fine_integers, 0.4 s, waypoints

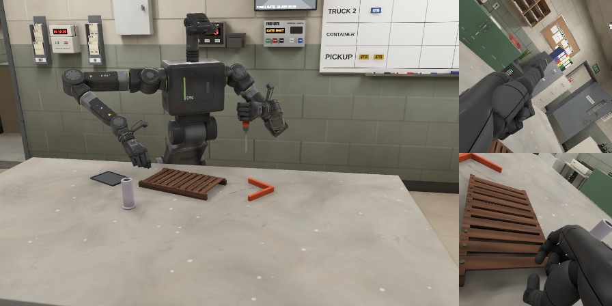R 358 -321 51, 16 24 -96, 96 17 21, 6, tips 17 31 107, 18 62 108, 6 43 75, -10 40 66, -21 39 59. L 458 14 305, -32 -94 8, -94 31 -11, 0, tips 68 -94 80, 22 -38 69, 5 -32 59, -11 -30 59, -28 -40 71. Base. Camera 1906 -591 618, -88 36 -31, 38 92 -1
35822,-32102,5060,-19480,-23825,-4596,628,1697,3146,10677,1815,6231,10806,618,4316,7459,-957,4005,6586,-2148,3931,5919,45801,1421,30536,8516,-13455,10775,0,6758,-9409,7986,2177,-3829,6932,517,-3215,5881,-1125,-3041,5855,-2782,-4039,7100,0,0,0

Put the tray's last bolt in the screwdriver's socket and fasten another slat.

29261,-39742,4946,-18492,-25878,-2769,487,1797,3245,10677,1732,6196,10799,613,4316,7468,-959,3997,6587,-2138,3932,5925,46524,8585,32501,8883,-13386,11157,0,6476,-9535,8010,2198,-4027,6452,516,-3605,5595,-1204,-3261,5511,-2794,-4083,6920,7,15,3
